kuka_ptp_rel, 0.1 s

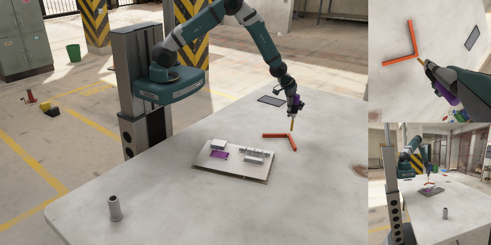R joints -41 48 101 -5 -113, 558 387 164, 86 2 -51, -41 62 -67, 0, tips 70 93 78, 22 55 87, 5 44 73. Torso joints 716. Base. Camera 968 -932 815, -58 66 -48, 77 64 -4

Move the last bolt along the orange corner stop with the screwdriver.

PTP_REL {A1 0.06, A2 -0.02, A3 0.79, A4 -0.87, A5 -0.09}
